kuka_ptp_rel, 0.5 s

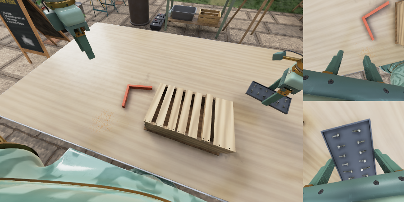R joints 106 50 -95 76 -121 104 -72, 606 -362 92, 0 0 -100, 91 -42 0, 96. L joints 147 66 -115 114 -109 119 -25, 452 330 245, -1 0 -100, -50 -86 1, 49. Torso joints 201. Base. Head 18 57. Camera 197 21 460, 52 17 -84, 31 -95 0

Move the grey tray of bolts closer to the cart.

R: PTP_REL {A1 -0.75, A2 -0.90, A3 -1.57, A4 -0.26, A5 1.74, A6 -3.26, A7 -16.93}
R: GRIP(85.5)
